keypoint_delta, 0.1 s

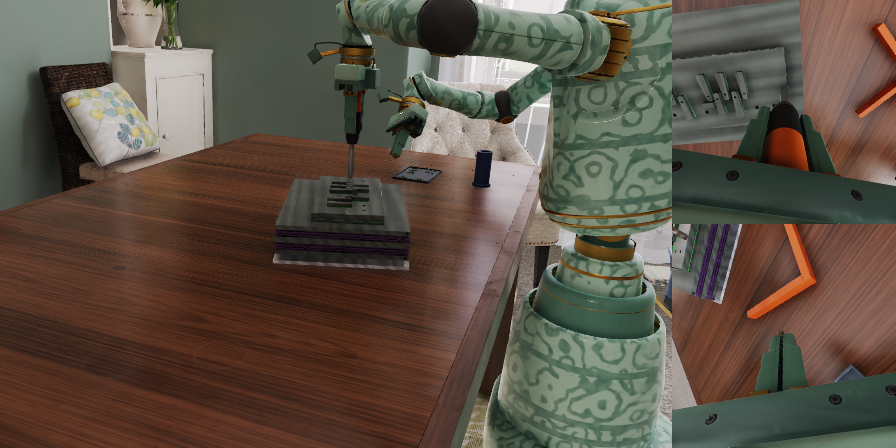R 163 309 1535, -31 70 -65, -49 47 74, 2. L 43 200 1239, 0 100 -1, 36 1 93, 30. Base. Camera 391, 1 31 95, 100 -4 0

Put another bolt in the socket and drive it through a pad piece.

R482509493487466479485459468 L500504500488500472510500528 B500500500
